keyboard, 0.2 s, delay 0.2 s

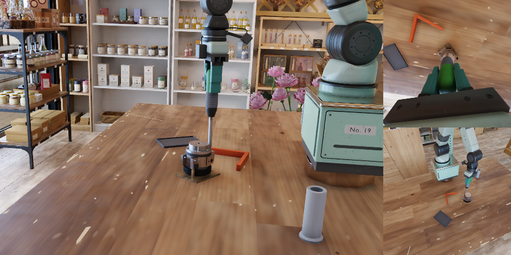R 62 178 1099, 1 100 0, 29 0 -96, 33. Camera 430, 1 26 97, 100 -3 0

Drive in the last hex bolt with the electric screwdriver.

> d1 f1 x10
